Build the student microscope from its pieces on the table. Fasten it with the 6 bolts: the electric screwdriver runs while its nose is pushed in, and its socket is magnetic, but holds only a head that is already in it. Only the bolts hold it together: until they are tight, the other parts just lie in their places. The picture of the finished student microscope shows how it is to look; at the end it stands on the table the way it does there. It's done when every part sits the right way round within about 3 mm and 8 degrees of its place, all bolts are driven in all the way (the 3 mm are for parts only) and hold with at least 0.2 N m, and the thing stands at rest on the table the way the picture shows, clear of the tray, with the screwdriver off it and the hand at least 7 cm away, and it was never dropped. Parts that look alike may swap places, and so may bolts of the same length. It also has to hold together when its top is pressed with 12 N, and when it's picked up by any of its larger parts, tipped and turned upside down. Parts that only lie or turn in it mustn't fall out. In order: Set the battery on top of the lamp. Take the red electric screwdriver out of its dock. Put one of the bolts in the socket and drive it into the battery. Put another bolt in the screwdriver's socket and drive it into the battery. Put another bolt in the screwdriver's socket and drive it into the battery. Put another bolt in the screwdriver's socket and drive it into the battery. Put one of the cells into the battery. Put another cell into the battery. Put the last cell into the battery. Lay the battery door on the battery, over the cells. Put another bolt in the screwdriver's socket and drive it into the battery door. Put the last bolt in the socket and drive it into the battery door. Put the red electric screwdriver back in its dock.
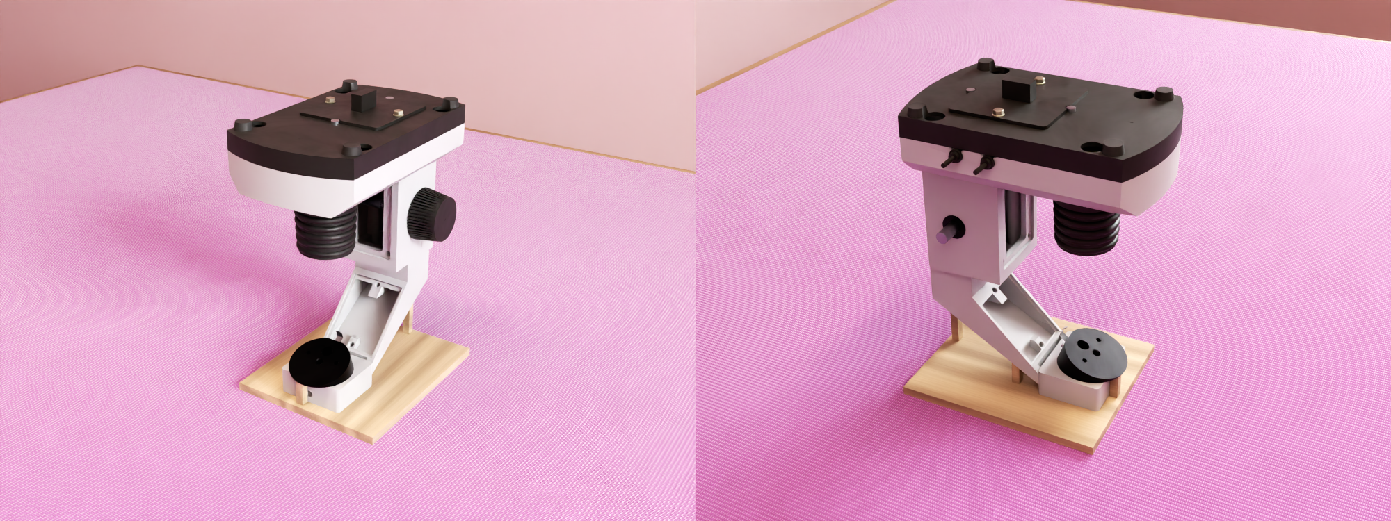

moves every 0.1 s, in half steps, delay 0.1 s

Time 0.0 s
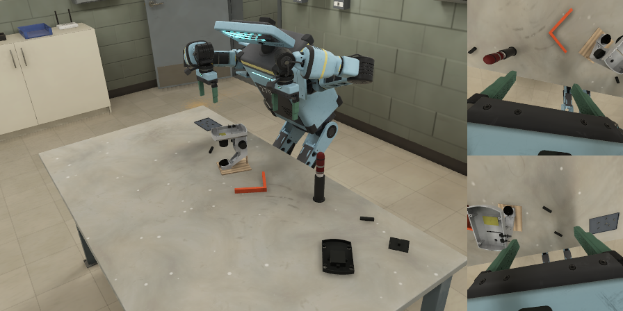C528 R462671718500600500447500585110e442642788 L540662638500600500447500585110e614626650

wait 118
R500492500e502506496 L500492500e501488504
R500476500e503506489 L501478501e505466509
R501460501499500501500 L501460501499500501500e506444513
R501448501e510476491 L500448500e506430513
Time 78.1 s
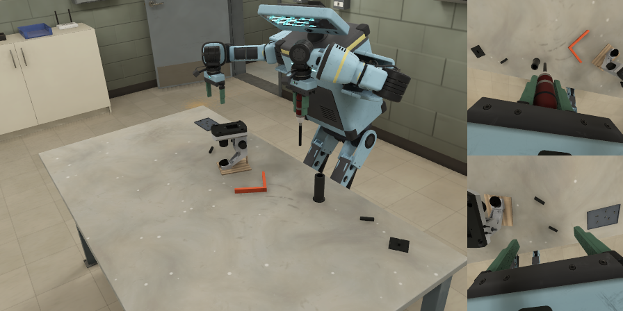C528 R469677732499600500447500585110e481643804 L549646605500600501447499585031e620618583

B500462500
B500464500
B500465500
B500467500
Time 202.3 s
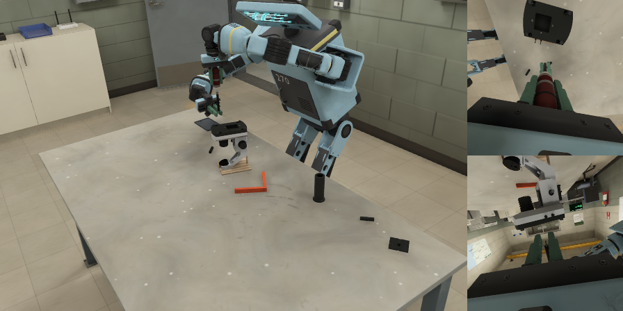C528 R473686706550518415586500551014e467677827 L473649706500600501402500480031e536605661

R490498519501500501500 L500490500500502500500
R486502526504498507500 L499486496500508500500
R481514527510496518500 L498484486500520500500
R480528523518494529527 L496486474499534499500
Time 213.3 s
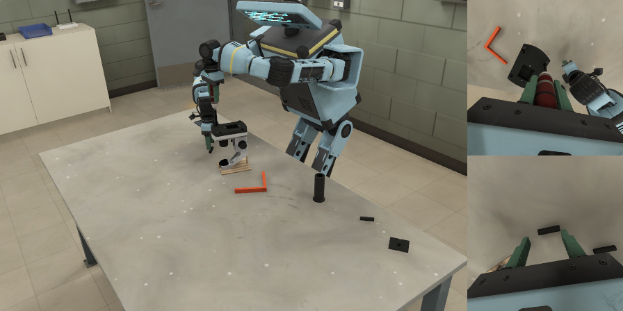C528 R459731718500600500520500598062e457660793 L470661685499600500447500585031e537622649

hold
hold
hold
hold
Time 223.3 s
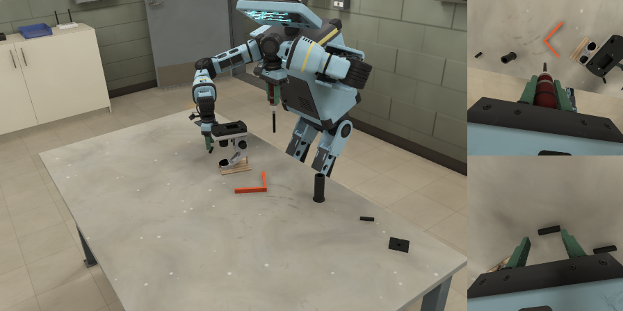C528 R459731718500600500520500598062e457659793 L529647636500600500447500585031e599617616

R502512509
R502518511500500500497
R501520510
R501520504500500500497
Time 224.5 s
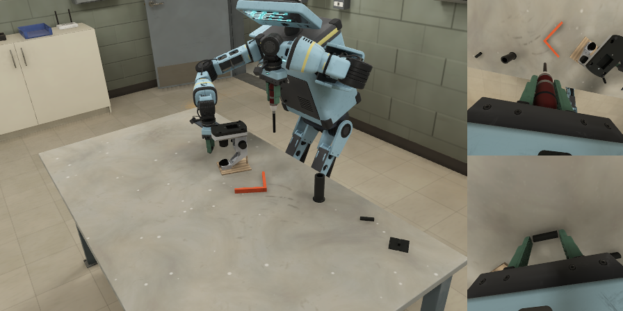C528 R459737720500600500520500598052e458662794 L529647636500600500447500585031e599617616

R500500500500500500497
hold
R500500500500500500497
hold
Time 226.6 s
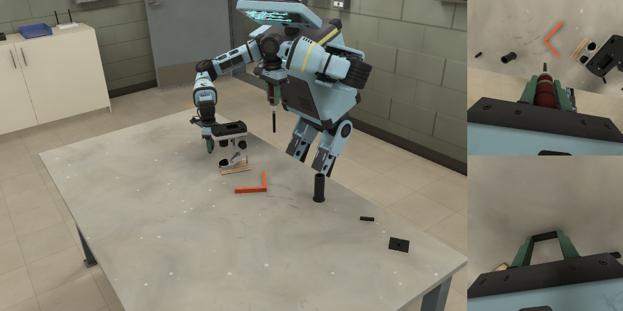C528 R459737720500600500520500598048e458662794 L529647636500600500447500585031e599617616

R499500501500500500497
R500500500500500500497
R500500500500500500497
R500500500500500500497
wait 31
R500496500
R500488500
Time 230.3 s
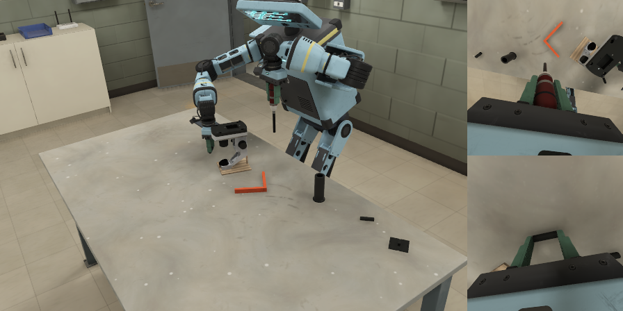C528 R459737720500600500520500598048e458662794 L529647636500600500447500585031e599617616

R503474497500496500500
R506458492499486499500
R511440485499472499500
R517426474500454500497
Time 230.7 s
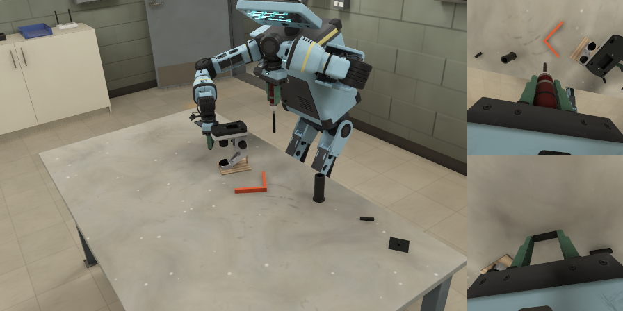C528 R460730719500600500512500599048e457660794 L529647636500600500447500585031e599617616

R525416465500440500500
R529412461500432500497
R531410459500428500497e495450459
R529410458500428500497 Le501496501
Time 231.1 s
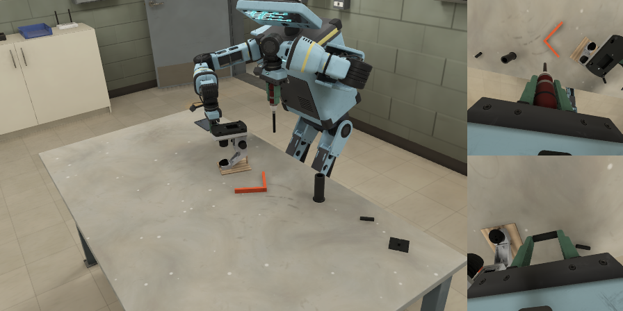C528 R465712711500600499468501595048e456652789 L529647636500600500447500585031e599617616

R528410459501428499497
R528406459500426500500
R531414459500426500497
R531416456500426500497
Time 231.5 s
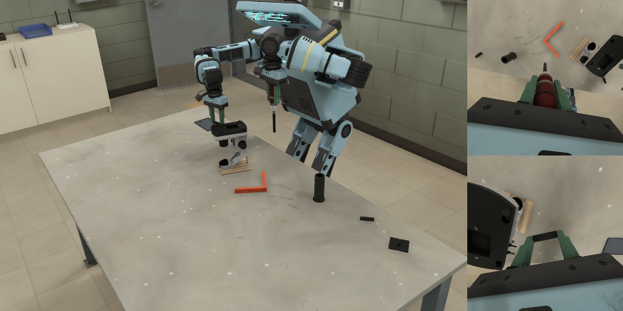C528 R472693703500600500423500564048e457641780 L529647636500600500447500585031e599617616

R535428450500426500500
R540448440500426500500e529466434
R545472433500430500500
R548492430500436500500
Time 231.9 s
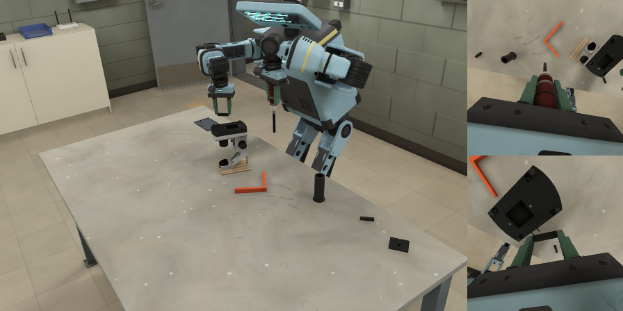C528 R479679691500600500401500514048e461633767 L529647636500600500447500585031e599617616

R542512439499448501500
R529528458499464501500
R515532478500480500500
R505528493500492500500
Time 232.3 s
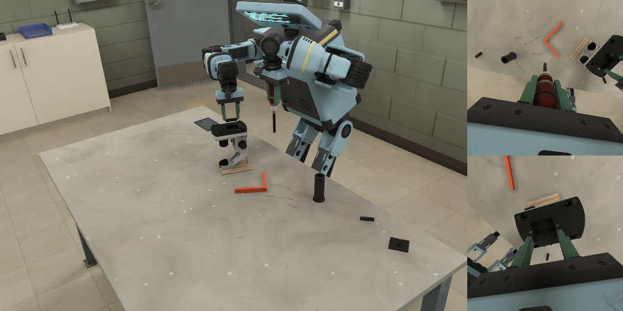C528 R487682680500600501402500480048e469634755 L529647636500600500447500585031e599617616

R500520500
hold
hold
hold
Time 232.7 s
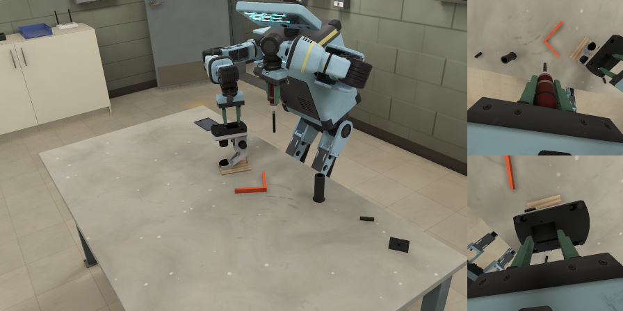C528 R488686679500600501402500478048e469636754 L529647636500600500447500585031e599617616

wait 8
R500502500
R500506500497498500500
R500510500
R500512500
R500512500
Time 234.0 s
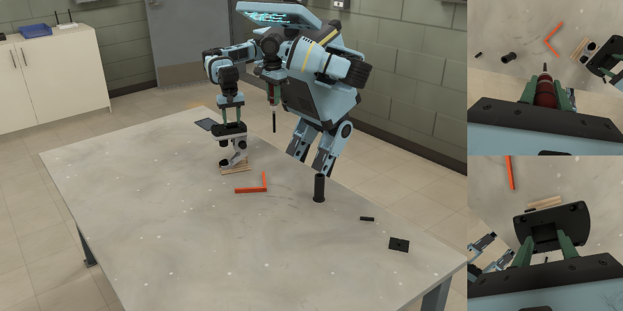C528 R488687679500600499403500478048e469637754 L529647636500600500447500585031e599617616

R500512500
R500512500
R500510500
R500508500
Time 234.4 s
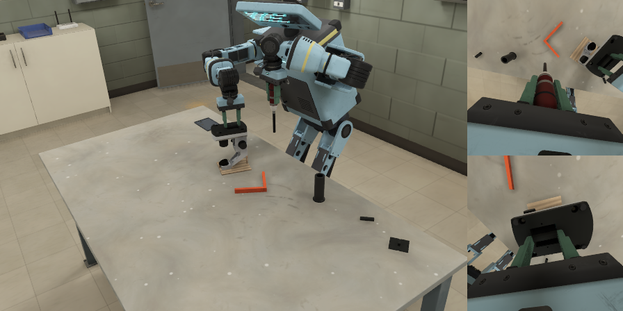C528 R488689679500600499403500478048e469638754 L529647636500600500447500585031e599617616

R500500500
hold
hold
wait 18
R500500500500500500514
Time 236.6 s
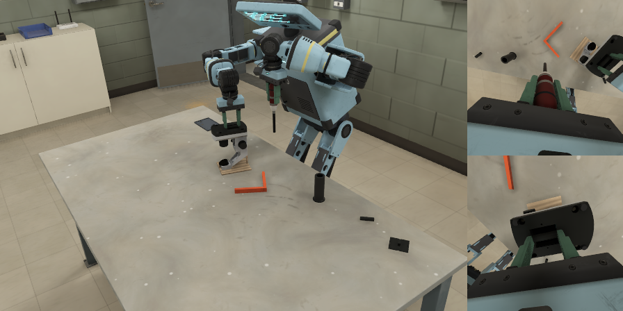C528 R488689679500600499403500478048e469638754 L529647636500600500447500585031e599617616

R500500500500500500509
hold
hold
hold
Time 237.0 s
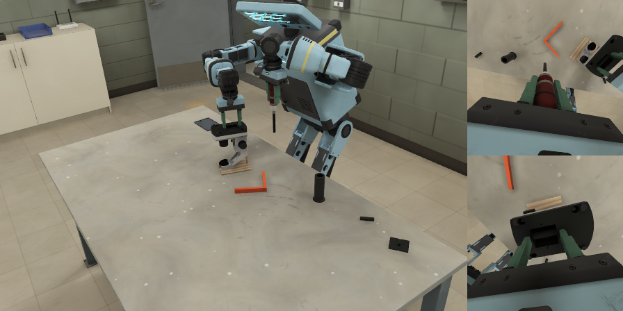C528 R487689679500600499403500478057e469638754 L529647636500600500447500585031e599617616

hold
hold
hold
R500498500
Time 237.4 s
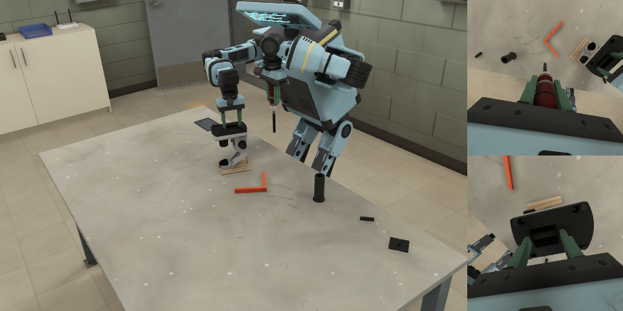C528 R488689679500600499403500478057e469638754 L529647636500600500447500585031e599617616

R500492500
R500482503500502500500
R501474516500512500500
R498472534501524499504
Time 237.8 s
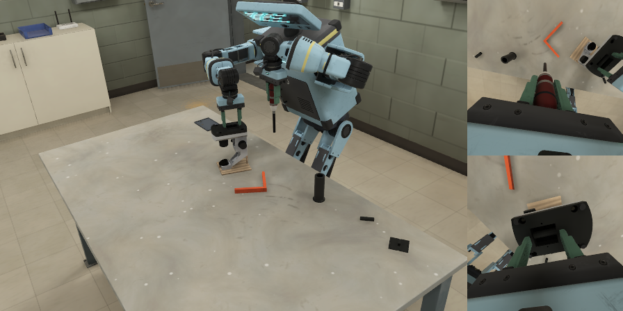C528 R488688679500600499402500478057e469638754 L529647636500600500447500585031e599617616

R498480561501538499500
R498490582501552499500
R498502593500564500500
R497514596500570500500e463506581
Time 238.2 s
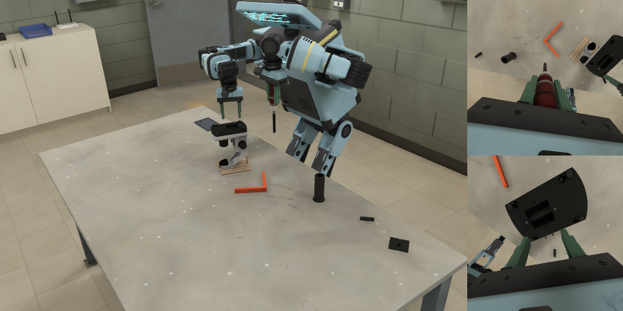C528 R487683691500600500400500505061e463636764 L529647636500600500447500585031e599617616

R499532592501570499500
R501548585501570499500
R500564581501572499500
R499574576501572499500
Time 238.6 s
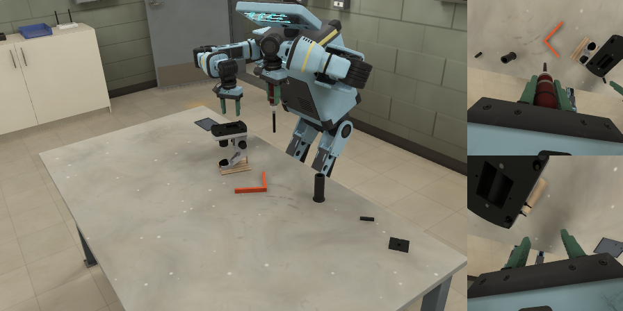C528 R487689711500600500416500554061e456640781 L529647636500600500447500585031e599617616

R499576576501570499500e492538572
R500574575500570500500
R499574574500570500500
R497576572500570500500
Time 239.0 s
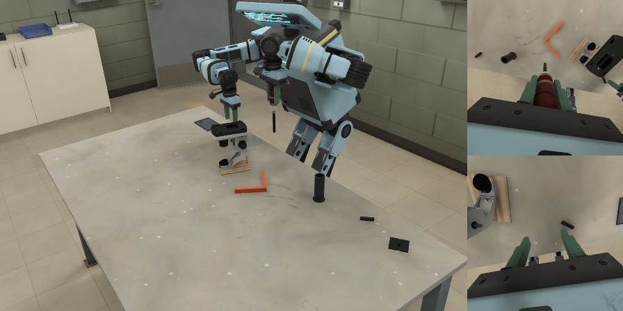C528 R487705727500600500455501589061e454649797 L529647636500600500447500585031e599617616

R496574568500564500500
R497570559500554500500
R499566541500540500500
R500556524500526500500e509522522
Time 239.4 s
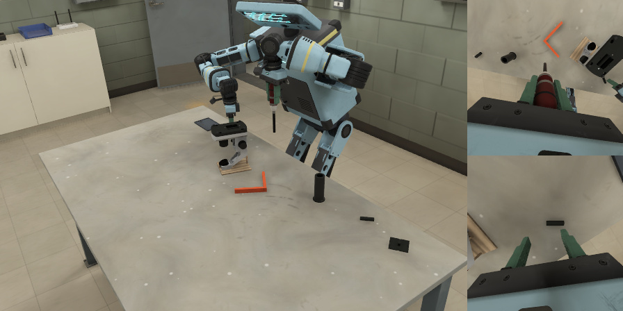C528 R486721741500600499500501600061e456658812 L529647636500600500447500585031e599617616

R501540510
R500524503
R500512500
R500504500
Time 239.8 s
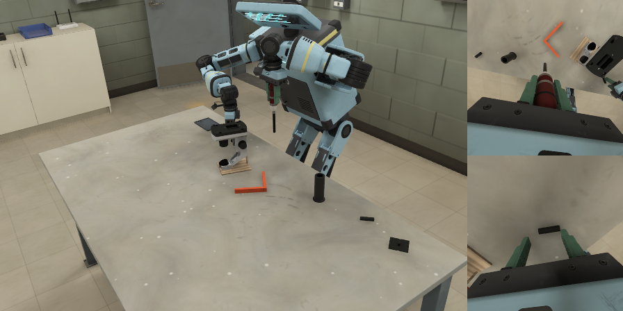C528 R486731745500600499512501599061e457662815 L529647636500600500447500585031e599617616

hold
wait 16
R500502503500502500500
R501506504500504500500
R504512507503506500500
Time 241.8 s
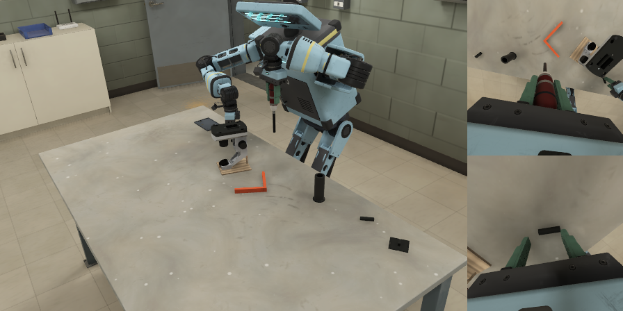C528 R486731745500600499512501599061e458662816 L529647636500600500447500585031e599617616

R505518509503508500500
R504522507500508500497
R501520507500504500507
R501516504500502500500
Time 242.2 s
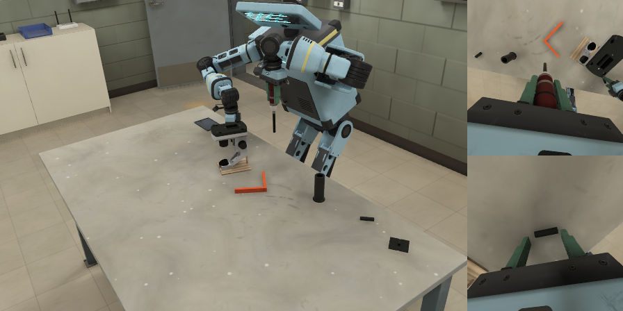C528 R487735746500600500517500599058e458665816 L529647636500600500447500585031e599617616

R500510500
R500506500
R500502500
hold
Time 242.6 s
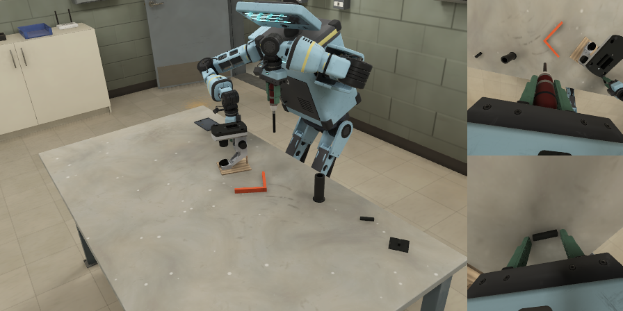C528 R487737747500600500518500598058e459666816 L529647636500600500447500585031e599617616

R500500500500500500496
hold
R500500500500500500497
hold
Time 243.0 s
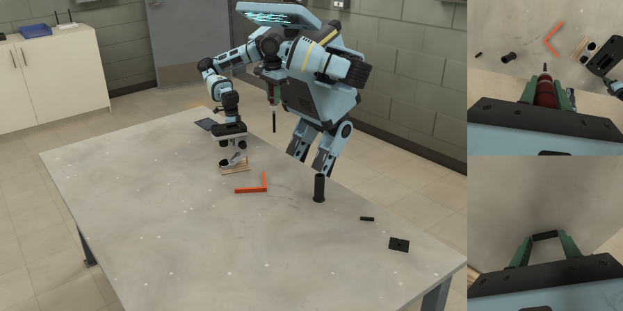C528 R487737747500600500518500598054e459666817 L529647636500600500447500585031e599617616

R500500500500500500497
hold
R500500500500500500497
hold
R500500500500500500497
R500500500500500500497
R500500500500500500497
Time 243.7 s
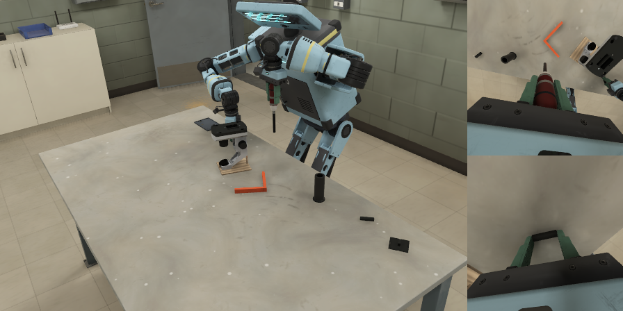C528 R487737746500600500518500598048e459666816 L529647636500600500447500585031e599617616

R500500500500500500497
R501500501500500500497
R501500501500500500497
R500500500500500500497
R500500500500500500497
R500498500500500500497
R500500500500500500497
R500500500500500500497
R500500500500500500497
R500500500500500500497
R500500500500500500497
R500500500500500500497
R500500500500500500497
R500500500500500500497
R500500500500500500497
R500500500500500500497
R500500500500500500497
R500500500500500500497
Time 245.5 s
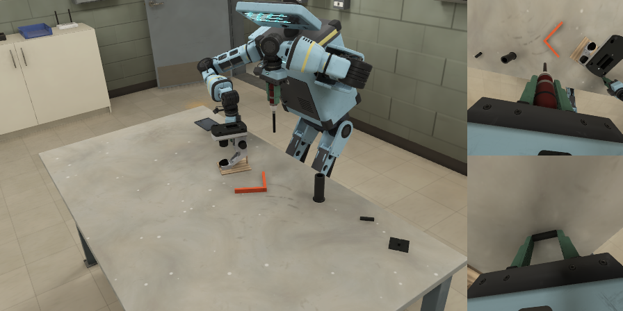C528 R487737746500600500518499598048e459666816 L529647636500600500447500585031e599617616

R500500500500500500497
R500500500500500500497
R501500501500500500497
R501500501500500500497
hold
hold
R500500500500500500497
R500500500500500500497
R500500500500500500497
R500500500500500500497
R500498500500500500497
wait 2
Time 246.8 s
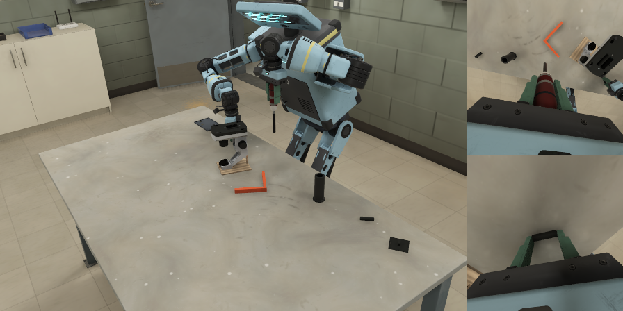C528 R487737747501600501518499598048e459666816 L529647636500600500447500585031e599617616

R500500500500500500497
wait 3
R500500500500500500497
R500500500500500500497
R500500500500500500497
R500500500500500500497
R500500500500500500497
R500500500500500500497
R500500500500500500497
R500500500500500500497
R500500500500500500497
R500500500500500500497
R500500500500500500497
R500500500500500500497
R500500500500500500497
R500500500500500500497
R501498501500500500497
R500492500500500500497
R499482499500498500497
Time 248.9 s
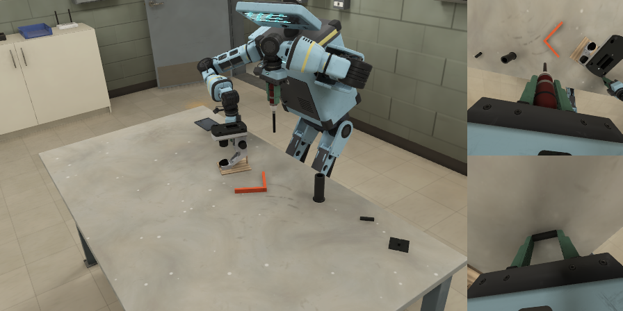C528 R487737747501600501518499598048e459666816 L529647636500600500447500585031e599617616

R499466493499490501497
R499450484499482501500
R502436469500466500500e485462468
R503424455500452500500
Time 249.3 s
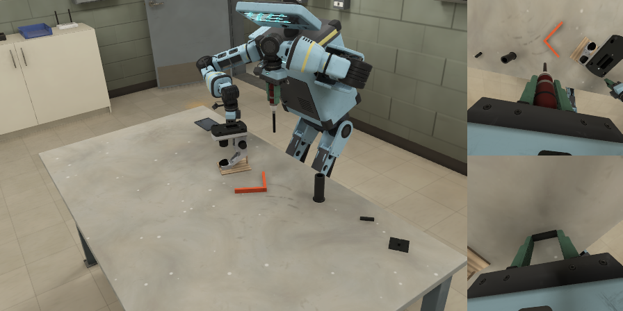C528 R487728744500600500508500600048e458663815 L529647636500600500447500585031e599617616

R499418445500444500500
R499418442500438500500
R499418439500436500500
R499416439500436500500
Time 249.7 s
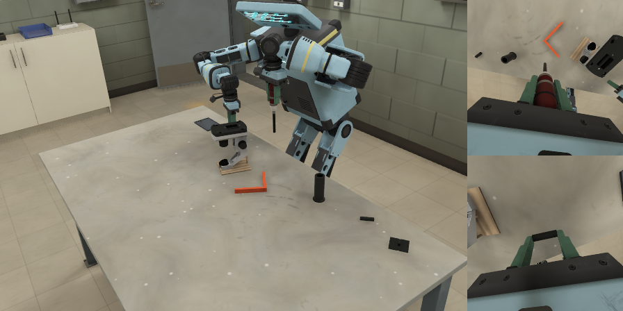C528 R487711732500600500465500594048e454653804 L529647636500600500447500585031e599617616

R501416438500436500500e498446438
R502418439500436500500
R500418441500436500500
R499418439500436500500
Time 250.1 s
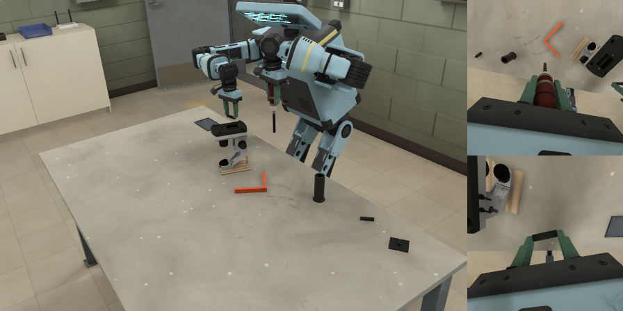C528 R487693719500600500426500567048e454643791 L529647636500600500447500585031e599617616

R498430435500436500500
R498444426500436500500
R499466415500436500500
R501484408499436501500e533484420
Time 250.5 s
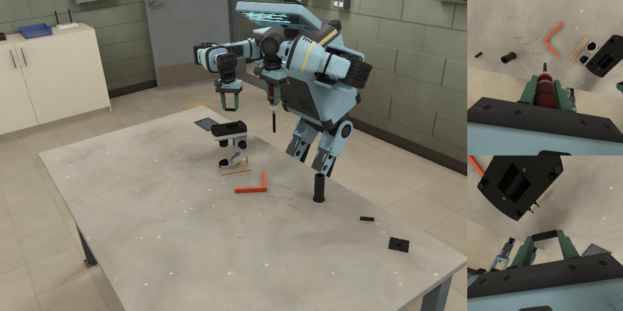C528 R487679704501600500403501525048e457635777 L529647636500600500447500585031e599617616

R501500408499442501500
R499510418499450501500
R499524442499462501500
R499534466499476501500
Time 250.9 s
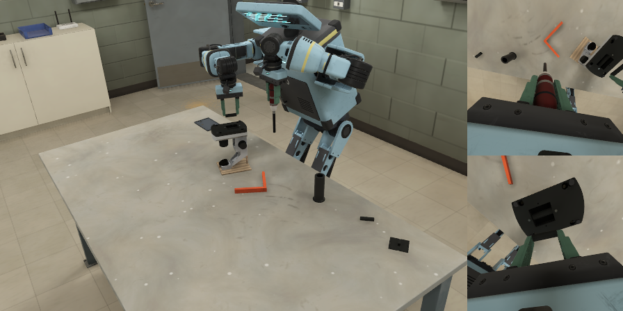C528 R487679686501600500401501485048e465633761 L529647636500600500447500585031e599617616

R499532487
R500524497499498501497
R500512500499500501497
R500504500500500500497
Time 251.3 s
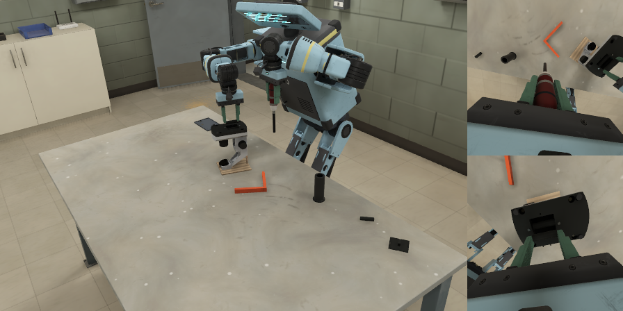C528 R487685683500600500402500478048e467636757 L529647636500600500447500585031e599617616

R500500500500500500497
R501500501500500500497
R501500501500500500497
R500500500500500500497
R500500500500500500497
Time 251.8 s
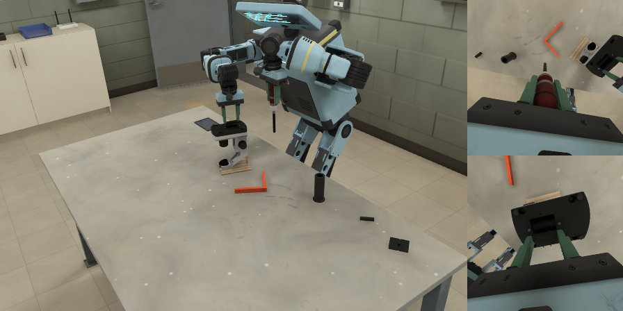C528 R487685683500600500403500478048e467637757 L529647636500600500447500585031e599617616

hold
R500500500500500500497
R500500500500500500497
hold
R500500500500500500497
R500500500500500500497
R500500500500500500497
R500500500500500500497
R500500500500500500497
R501502501500500500497
R500508503500500500497
R499510501500500500497
R500510500500500500497
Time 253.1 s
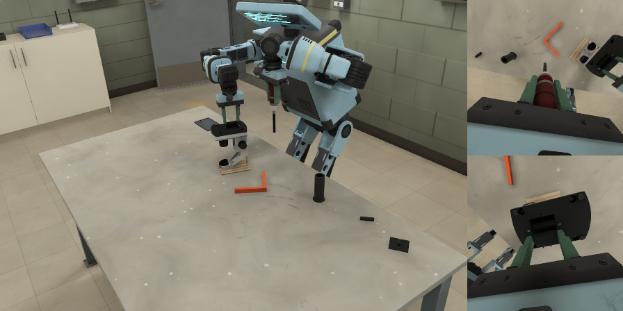C528 R487686683500600500403500478048e467637757 L529647636500600500447500585031e599617616

R500510500
R500510500500500500497
R500510500500500500497
R500510500
